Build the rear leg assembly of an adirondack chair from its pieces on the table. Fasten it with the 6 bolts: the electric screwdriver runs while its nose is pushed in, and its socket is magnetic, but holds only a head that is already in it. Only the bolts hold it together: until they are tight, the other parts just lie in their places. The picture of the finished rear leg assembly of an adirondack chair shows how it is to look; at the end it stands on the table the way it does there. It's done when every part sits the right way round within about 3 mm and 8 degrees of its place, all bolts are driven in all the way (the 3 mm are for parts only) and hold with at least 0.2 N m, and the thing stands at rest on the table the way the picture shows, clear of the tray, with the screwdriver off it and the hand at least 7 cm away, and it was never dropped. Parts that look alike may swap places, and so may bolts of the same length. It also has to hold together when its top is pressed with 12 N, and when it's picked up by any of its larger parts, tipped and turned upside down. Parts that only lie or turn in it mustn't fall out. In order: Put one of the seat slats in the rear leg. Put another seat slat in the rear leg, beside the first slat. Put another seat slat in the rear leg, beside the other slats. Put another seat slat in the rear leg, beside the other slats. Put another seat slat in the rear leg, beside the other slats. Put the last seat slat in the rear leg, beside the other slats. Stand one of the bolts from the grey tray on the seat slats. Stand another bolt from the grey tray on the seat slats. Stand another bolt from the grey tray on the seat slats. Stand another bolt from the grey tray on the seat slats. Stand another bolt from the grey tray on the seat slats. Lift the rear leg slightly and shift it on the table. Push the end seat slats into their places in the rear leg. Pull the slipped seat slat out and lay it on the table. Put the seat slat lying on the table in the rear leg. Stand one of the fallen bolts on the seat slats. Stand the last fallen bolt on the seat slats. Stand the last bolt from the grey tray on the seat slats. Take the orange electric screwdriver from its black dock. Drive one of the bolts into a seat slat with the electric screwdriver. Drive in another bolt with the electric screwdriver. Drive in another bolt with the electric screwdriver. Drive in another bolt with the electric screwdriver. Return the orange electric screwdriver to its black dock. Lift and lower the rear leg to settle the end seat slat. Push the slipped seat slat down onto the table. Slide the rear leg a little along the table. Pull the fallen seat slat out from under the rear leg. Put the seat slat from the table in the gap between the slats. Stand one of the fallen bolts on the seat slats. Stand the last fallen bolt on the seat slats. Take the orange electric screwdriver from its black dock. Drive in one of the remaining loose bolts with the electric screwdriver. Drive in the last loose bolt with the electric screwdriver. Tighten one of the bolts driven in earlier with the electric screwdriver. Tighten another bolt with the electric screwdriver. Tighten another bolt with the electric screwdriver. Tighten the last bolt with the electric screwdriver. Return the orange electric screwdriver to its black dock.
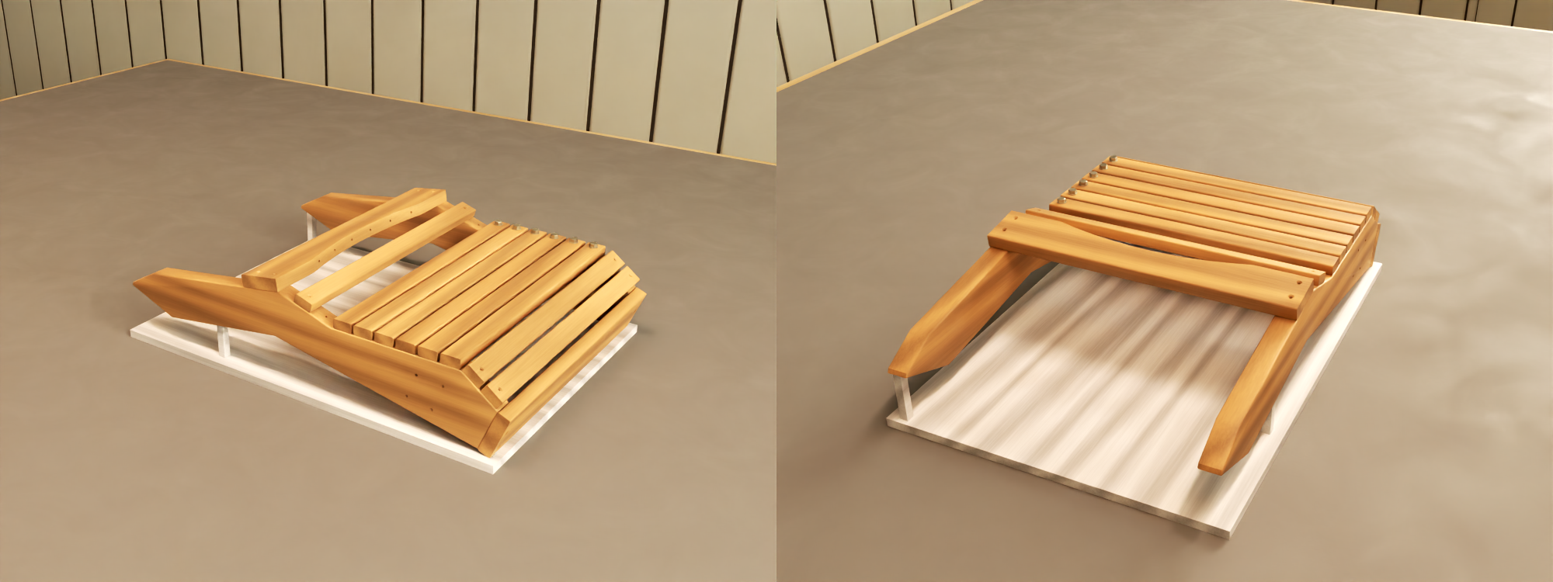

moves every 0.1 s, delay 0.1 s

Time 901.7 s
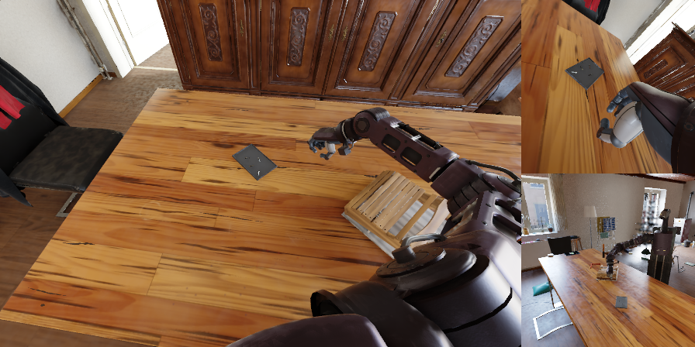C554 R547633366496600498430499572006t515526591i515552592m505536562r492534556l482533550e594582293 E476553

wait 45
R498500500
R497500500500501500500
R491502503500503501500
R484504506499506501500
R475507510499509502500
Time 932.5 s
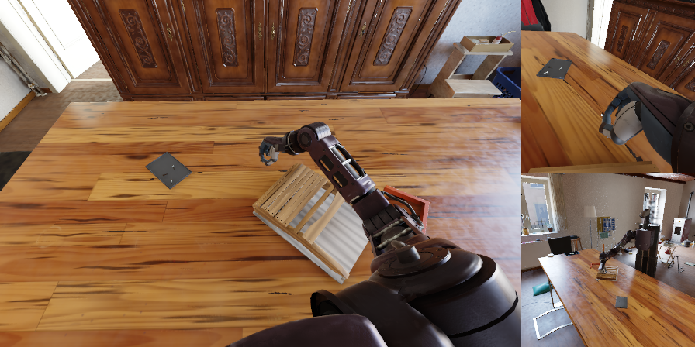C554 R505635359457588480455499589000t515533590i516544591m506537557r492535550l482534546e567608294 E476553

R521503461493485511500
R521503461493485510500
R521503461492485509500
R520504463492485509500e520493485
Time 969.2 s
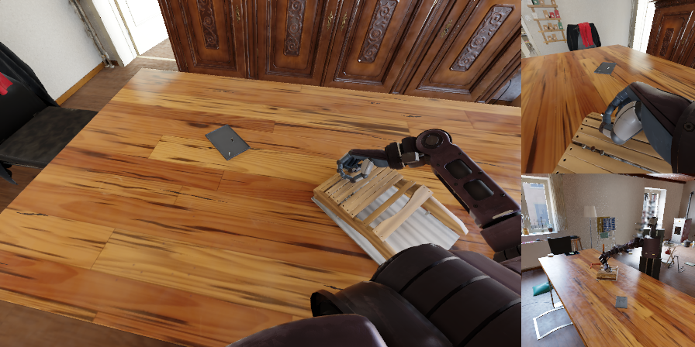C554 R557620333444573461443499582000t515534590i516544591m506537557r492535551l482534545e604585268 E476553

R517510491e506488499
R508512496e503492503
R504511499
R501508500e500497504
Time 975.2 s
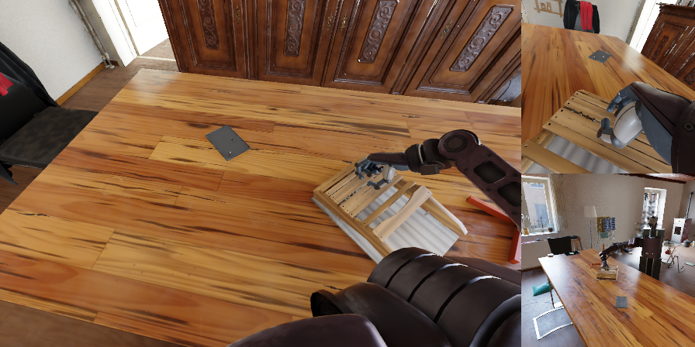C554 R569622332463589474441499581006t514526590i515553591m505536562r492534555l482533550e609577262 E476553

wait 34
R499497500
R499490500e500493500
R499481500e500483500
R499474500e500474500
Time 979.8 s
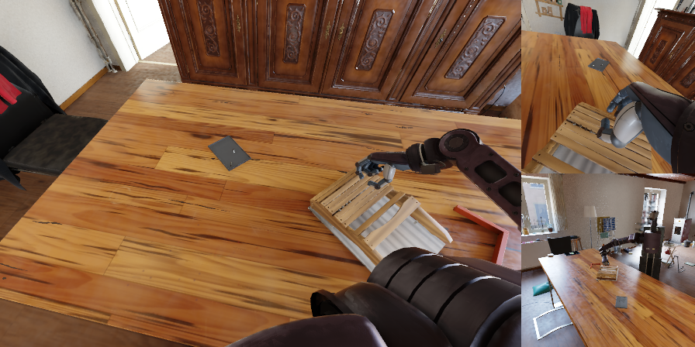C554 R569621332463589474441499581006t514526590i515553591m505536562r492534555l482533550e609577262 E476553

hold
B500501500
B502507502
B506518504
B511531508
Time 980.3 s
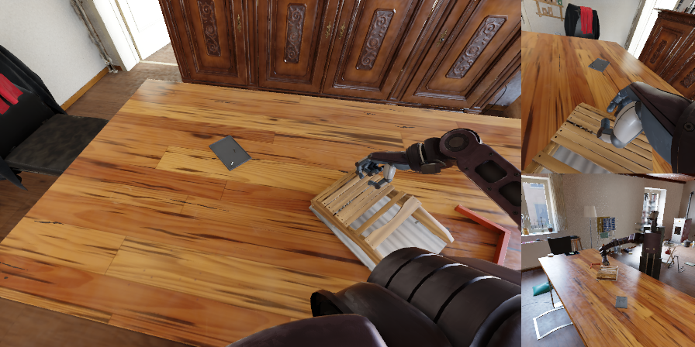C554 R569621332463589474441499580006t514526590i515553591m505536562r492534555l482533550e608577262 E476553

B515543511
B518552513
B520559514
B521562515
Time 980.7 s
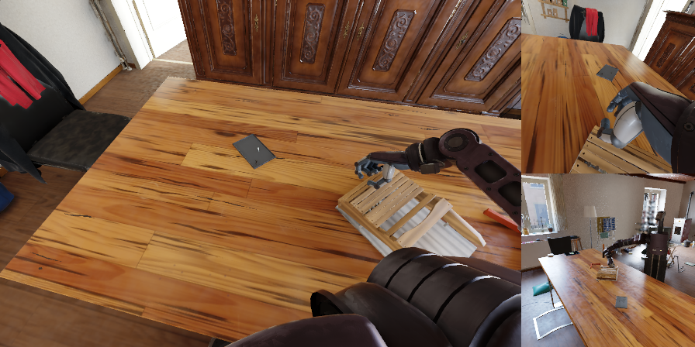C554 R569621332463589474441499580006t514526590i515553591m505536562r492534555l482533550e612577261 E476553

B521562515
B520557514
B517551513
B514543511
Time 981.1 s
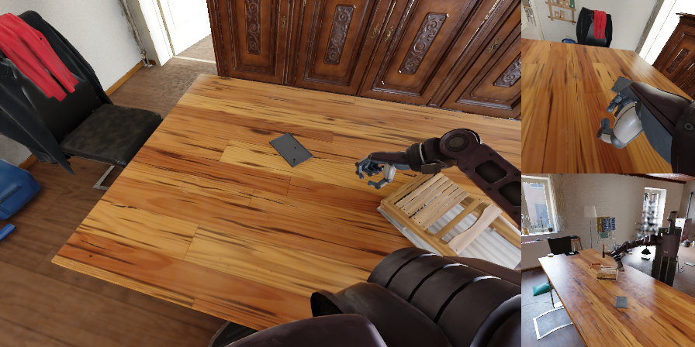C554 R570621332464589474441500581006t514526590i515553591m505536562r492534555l482533550e613577261 E476553

B511531508
B506517504
hold
hold
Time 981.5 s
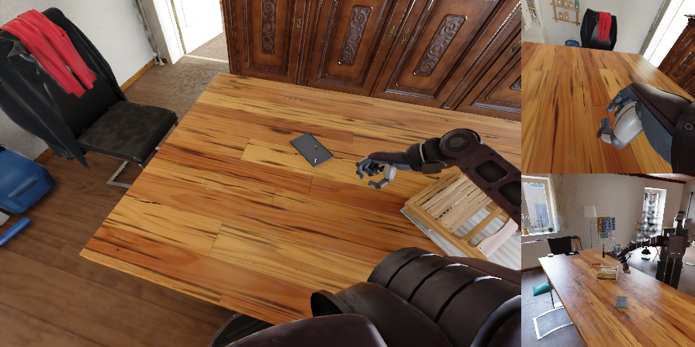C554 R570621332464589474441500581006t514526590i515553591m505536562r492534555l482533550e611577262 E476553

hold
hold
hold
hold
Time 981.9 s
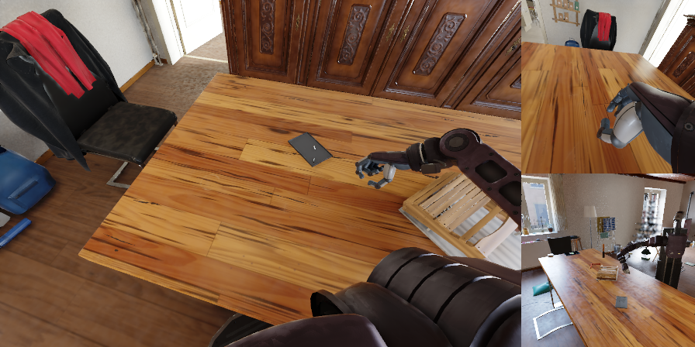C554 R569621332463589474441499581006t514526590i515553591m505536562r492534555l482533550e609577262 E476553

hold
hold
hold
hold
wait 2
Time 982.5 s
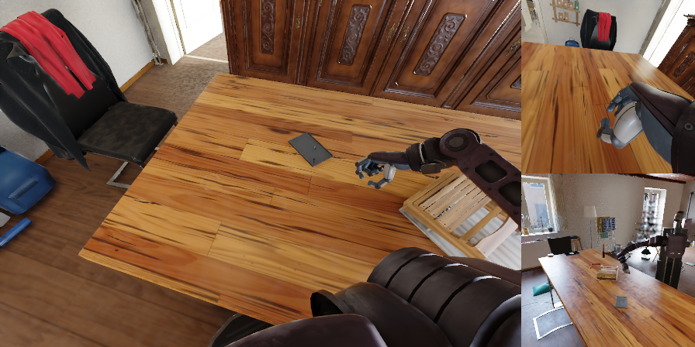C554 R569621332463589474441499581006t514526590i515553591m505536562r492534555l482533550e609577262 E476553

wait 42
R499500500
R499501501500502500500
R498502504500505499500
R496504508501509499500
R495505512501513498500
R494506516501517498500
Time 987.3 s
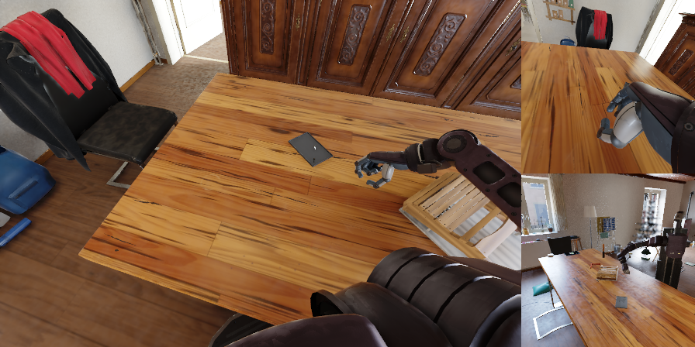C554 R569622334463590476446500584006t514526590i515553591m505536562r492534555l482533550e609577261 E476553

R495507517501519497500
R495508517501520497500
R495507517501520497500e498505502
R495507517501520498500
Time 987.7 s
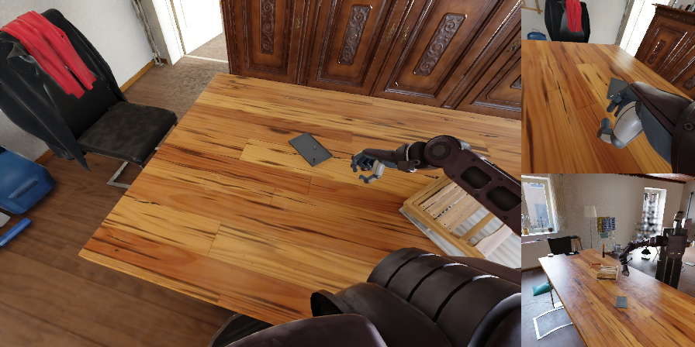C554 R567625340461591486467500594006t514526590i515553591m505536562r492534555l482533550e609576262 E476553

R494507517501520498500
R494508517501520497500
R493508517501520497500
R493508517501520497500
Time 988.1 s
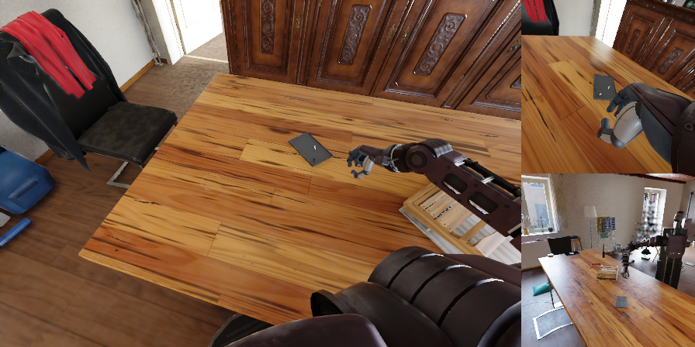C554 R565628347462592497493500600006t514526590i515553591m505536562r492534555l482533550e608577265 E476553

R493507518500521497500
R494507518500521497500
R494508519500521497500
R493508518500520498500
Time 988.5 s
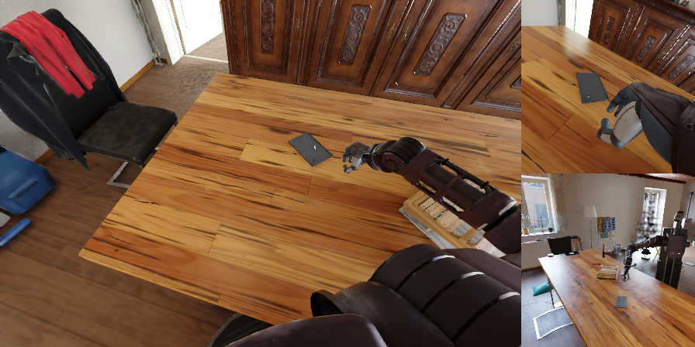C554 R562631354466594508521500598006t514526590i515553591m505536562r492534555l482533550e605583270 E476553

R493508519499520498500e481521519
R493508519499520497500e481517522
R493507519499520497500
R493507518499520497500
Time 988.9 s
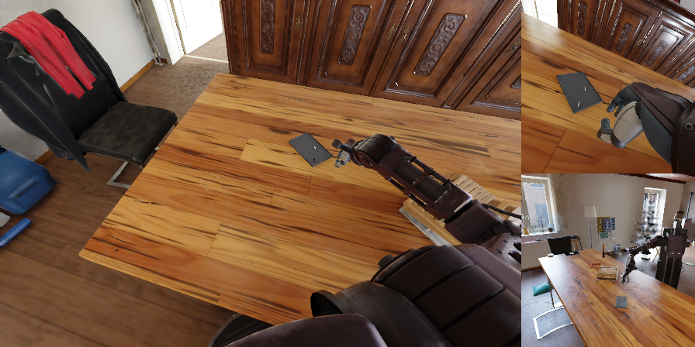C554 R560634362472595515546500589006t514526590i515553591m505536562r492534555l482533550e597591278 E476553

R493507518499520498500
R493507518499520498500
R492507517499519498500e471512524
R489507517498518498500e486487533
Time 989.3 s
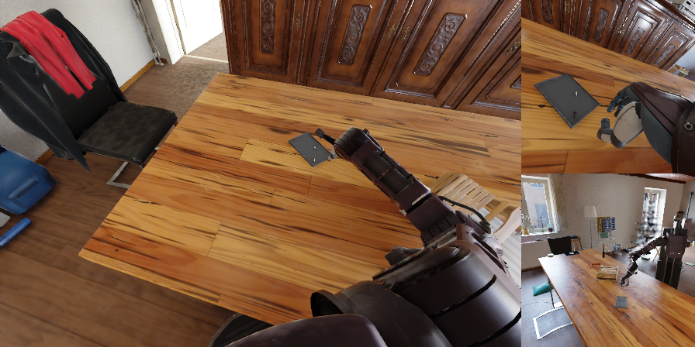C554 R558637369479596520568499573006t514526590i515553591m505536562r492534555l482533550e586599286 E476553

R490507516498517498500e497463542
R495506515498518498500e498452545
R498507514498518499500e490456542
R498508515498519499500e479465538
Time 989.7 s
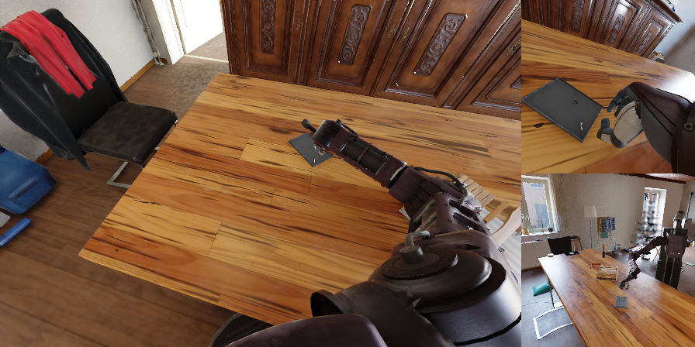C554 R554640376487597522584499555006t514526590i515553591m505536562r492534555l482533550e582590301 E476553

R497508515498518499500e472478532
R496510514498515499500e470491524
R496514510498511499500
R497519505499507499500e479506509
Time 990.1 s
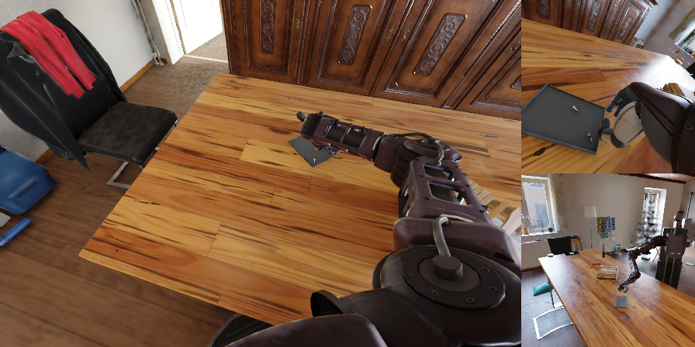C554 R554644383493597522594499533006t514526590i515553591m505536562r492534555l482533550e573580313 E476553

R498520501
R499516500
R499510499
R499505499
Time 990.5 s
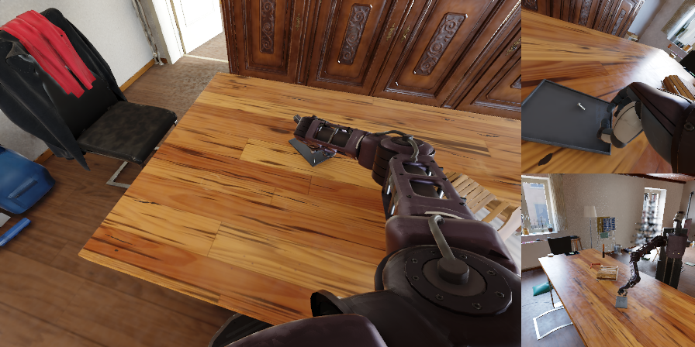C554 R553651384495598521596499527006t514526590i515553591m505536562r492534555l482533550e566582315 E476553

hold
hold
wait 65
R499500501500499500500
R499500505500496499500
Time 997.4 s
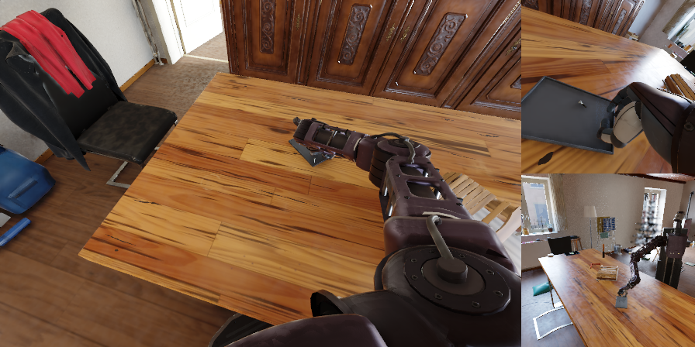C554 R553653384495598521596499528006t514526590i515553591m505536562r492534555l482533550e565583315 E476553

R498501510501493498500
R498502514502490497500
R498503515502489497500
R498503515501489498500
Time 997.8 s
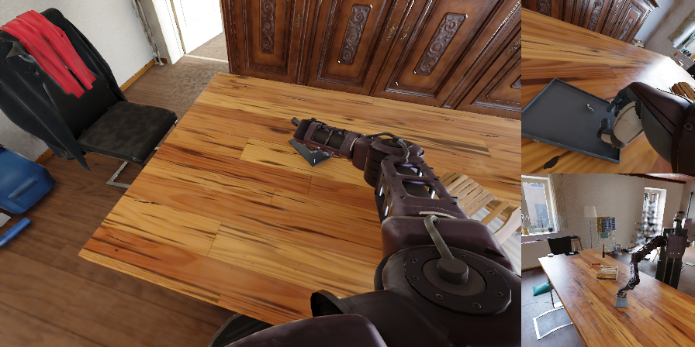C554 R553654389496598522593496537006t514526590i515553591m505536562r492534555l482533550e563584316 E476553

R498503515501489498500
R498503514502490498500
R499504510502493498500
R499505505501496499500
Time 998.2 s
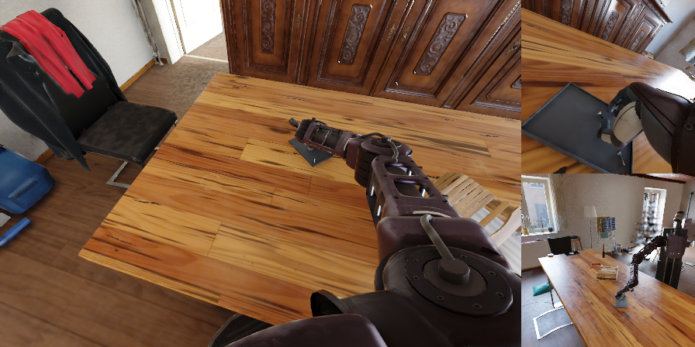C554 R552655395495597522587493550006t514526590i515553591m505536562r492534555l482533550e559585317 E476553

R500504501
R500502499
hold
hold
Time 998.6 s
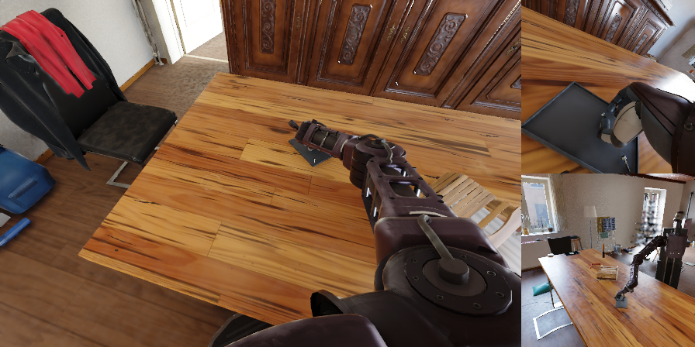C554 R552657396496597522585492551006t514526590i515553591m505536562r492534555l482533550e557586317 E476553

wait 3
R500500499
hold
R499501499
R499501498
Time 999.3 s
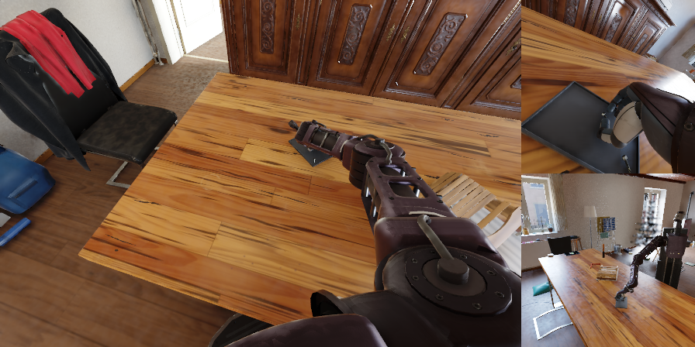C554 R552657396495597522585492551006t514526590i515553591m505536562r492534555l482533550e557586317 E476553

R499501498
R500499499
hold
Rt500499501
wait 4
Rt500500501
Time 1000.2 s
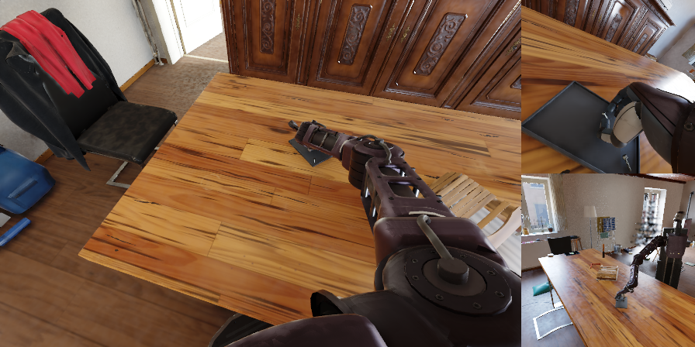C554 R552657396495597522585492551005t515527591i515553591m505536562r492534555l482533550e557586317 E476553

hold
Rt500502500i500497500
R500500499t500502499i500498499
Rt501505498i501496498m500500498r500500498l500500498
Ri501496498m500500497
Rr500500497l501500498
R499500499t500502499m500500497l501500498
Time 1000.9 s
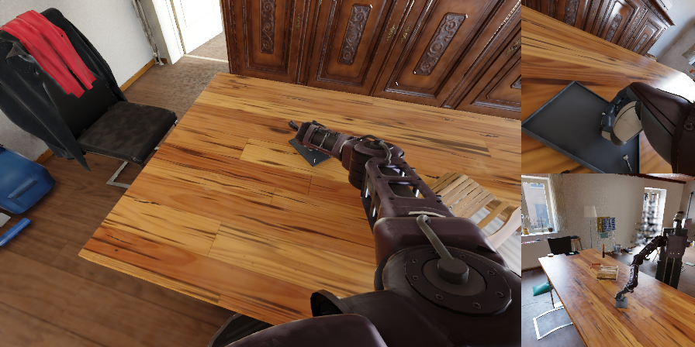C554 R552658396495597522585492551000t515531589i516548590m505536560r492534554l482533548e556586317 E476553

Rm500500497r500500498
Rt500502500i500498500r500500498l500500498
R500500499t500502500i500498500m500500497r500500498l500500498
Ri500498500r500500498
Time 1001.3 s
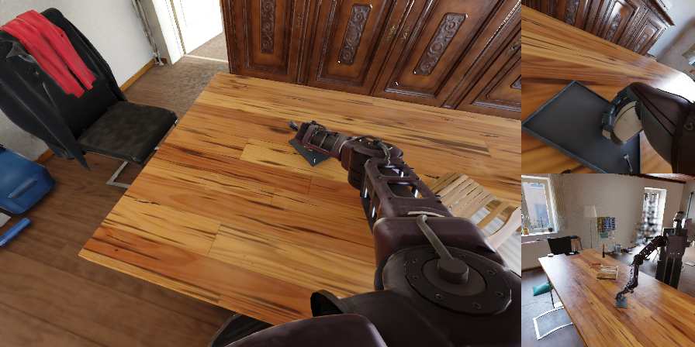C554 R552658396496597522585492551000t515533588i516546589m505536556r492534551l483533546e556586317 E476553

R500501498t500502500i500498500m500500498r500500498l500500498
Rm500501498r500501498l500501498
Rl500501499
R500500499t499501500i500499500
Rm500500501r499501500l500501500
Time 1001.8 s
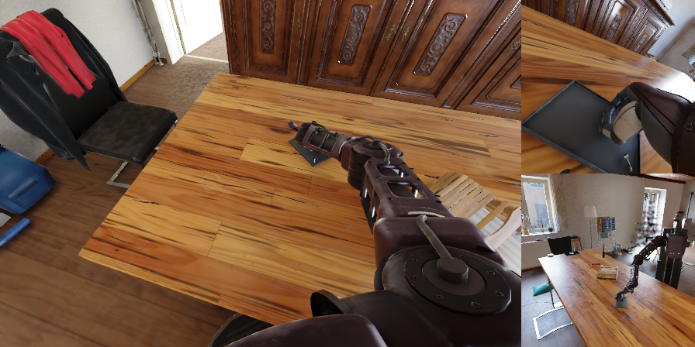C554 R552658396495597523585492551000t516534589i516546590m505537553r492534548l482534544e556587317 E476553

Rt499502500i500497499
Rr499501499
Rm500501499r500501499l500501499
Rt500503499
Rr500501499
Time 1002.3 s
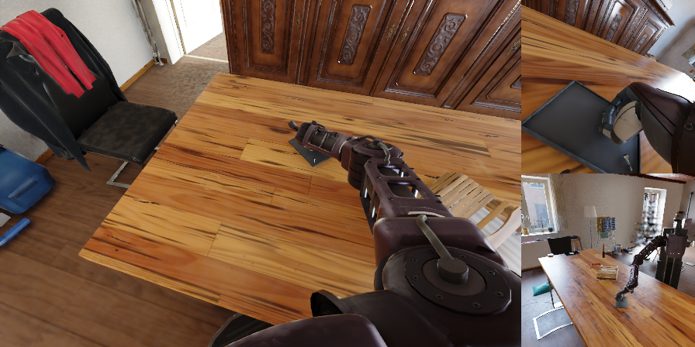C554 R552658396495597523585492551000t515534589i516546590m505538553r491536548l482535543e556586317 E476553

hold
Ri501496498
hold
Ri501497499
Rt499502500
R500499499t499501500i500498499m500499501r500500501l500499501
R500495499
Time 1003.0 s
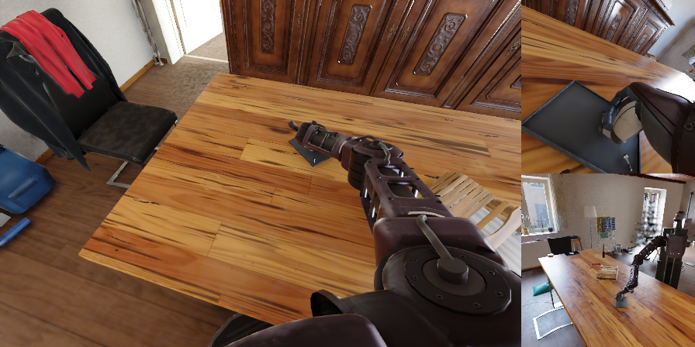C554 R552658396495597523585492551000t516534589i516545591m505538553r491536547l482535543e556586317 E476553

R500490498m500499502r500499502
R499480498l501500501
R499471499m500500502l501500501
R500465499i500498500r500500501l501500501
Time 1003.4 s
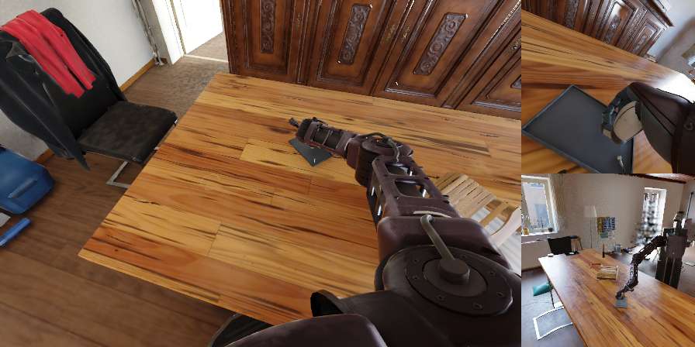C554 R552653395496597523585492551000t515534589i516545591m505537555r491535549l482534544e559585317 E476553

R500463498
R499462499m500500501l500500501
R499463499
R499467499
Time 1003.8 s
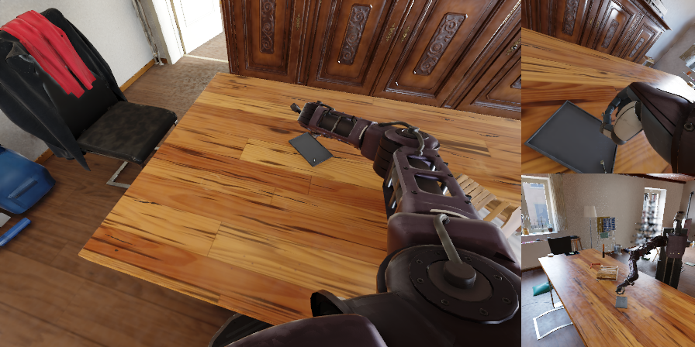C554 R552639395496597523585492551000t515534590i516545591m505537556r492535550l482534545e566578317 E476553

R499473499m500500501r500499501
R500482500
R500491500t501502500e502493502
hold
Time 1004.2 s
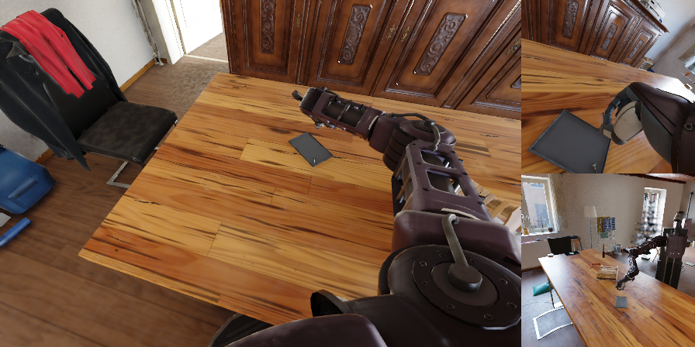C554 R552630395496597523585492551000t515534590i516545591m505537557r492534551l482534545e570574317 E476553

hold
R499499499
Rt500502499i500497499
hold
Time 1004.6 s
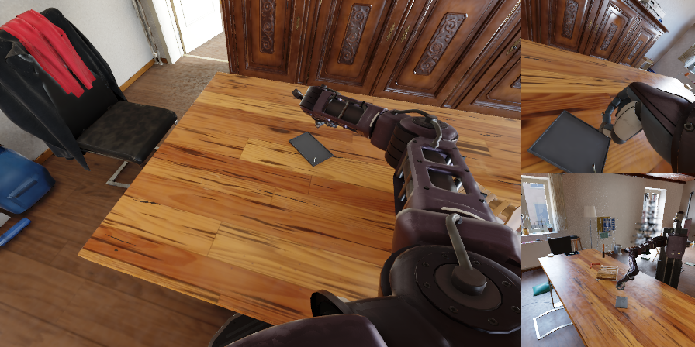C554 R552629395496597522585492551000t515534590i516545591m505537557r492534551l482534546e570572317 E476553

hold
hold
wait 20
R499494499
R499486499
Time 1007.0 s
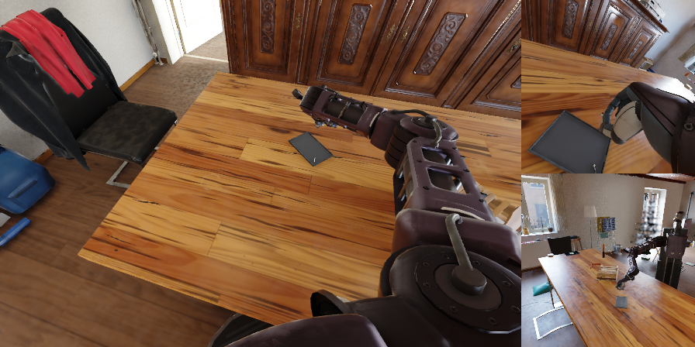C554 R552629395496597522585492551000t515534590i516545592m505537557r492534551l482534546e570572317 E476553

R500482499
R500488498
hold
hold
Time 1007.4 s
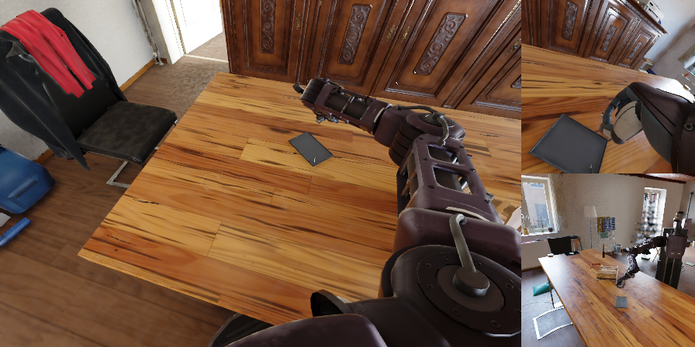C554 R552624395495597523585492551000t515534590i516545592m505537557r492534551l482534546e571571318 E476553

hold
Ri501498498
B499497497
B496490488
B493480476
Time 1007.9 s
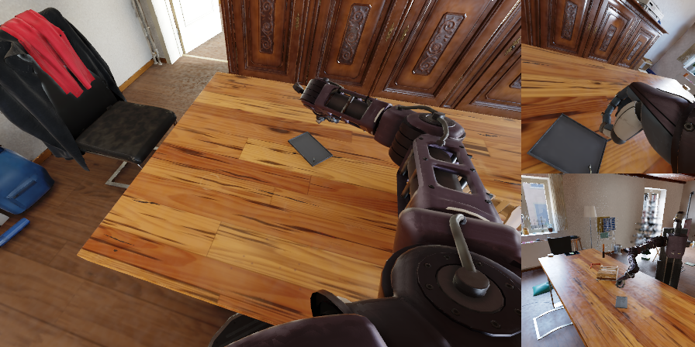C554 R553624395496597522585492551000t515534590i516545591m505537557r492534551l482534546e571571318 E476553

B489470464
B485462454
B481454445
B478448437
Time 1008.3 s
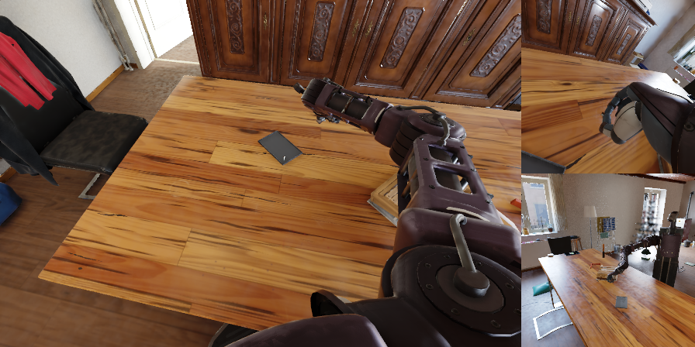C554 R553625395496597522585492551000t515534590i516545591m505537557r492534551l482534546e568570318 E476553

Rt501502499 B476444432
B475442429
B475441429
B475443431
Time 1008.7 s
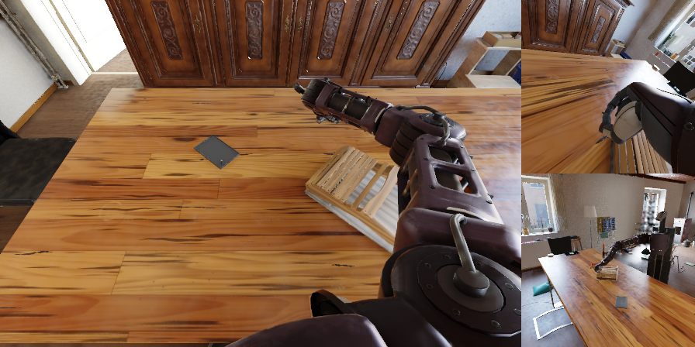C554 R553625395495597522585492551000t516534590i516545591m505537557r492534551l482534546e566570318 E476553

B476446434
B479451439
Ri500498499 B482457447
B486464457
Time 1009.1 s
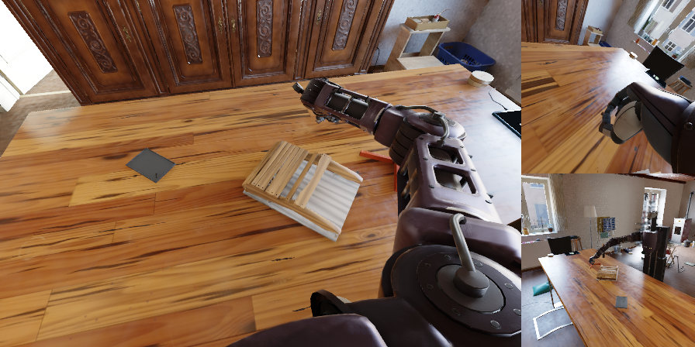C554 R552624395495597522585492551000t516534590i516545591m505537557r492534551l482534546e566570318 E476553

B490473469
B494483480
hold
hold
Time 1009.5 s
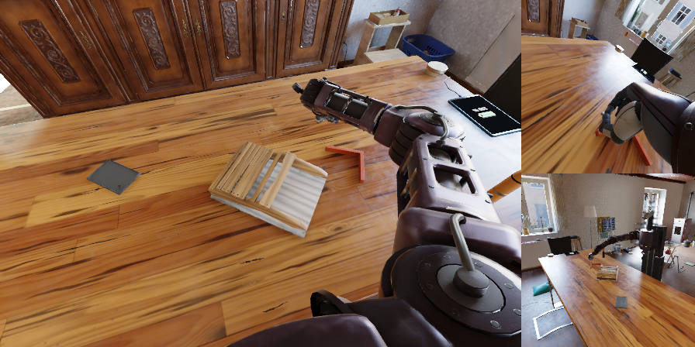C554 R551624395495597522585492551000t516534590i516545591m505537557r492534551l482534546e569570318 E476553

hold
hold
hold
hold
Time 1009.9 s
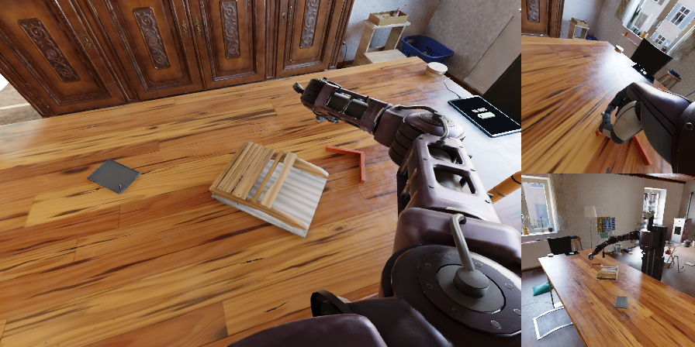C554 R552624395496597522585492551000t516534590i516545591m505537557r492534551l482534546e571570317 E476553

hold
hold
hold
hold
hold
